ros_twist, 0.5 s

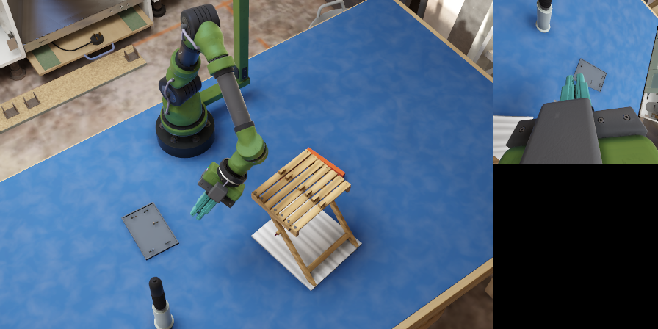R 356 -169 202, -11 -63 -77, -77 -44 46, 6. Camera 1139 -574 1605, -48 33 -81, 57 82 0

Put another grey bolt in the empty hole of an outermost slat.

twist: {linear: {x: 0.095, y: 0.172, z: 0.118}, angular: {x: -0.34, y: -0.37, z: 0.06}}
gripper: {position: 0.000}
